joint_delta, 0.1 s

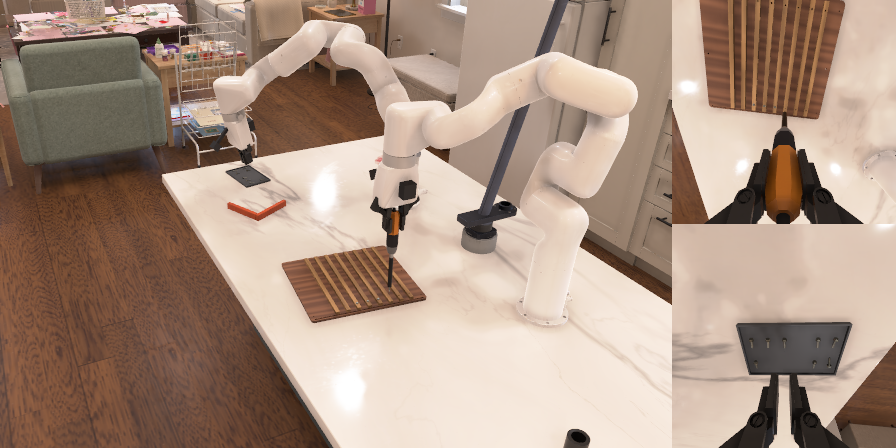R joints -26 31 -17 99 -1 60 -49, 453 -703 846, -23 -1 -97, 15 -99 -2, 11. L joints 6 -19 24 133 8 64 -65, 385 125 996, 1 0 -100, -100 0 -1, 27. Camera 1141 1253 1740, -41 -77 -49, -89 46 2

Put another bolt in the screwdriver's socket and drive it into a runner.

L501495499503502502499475
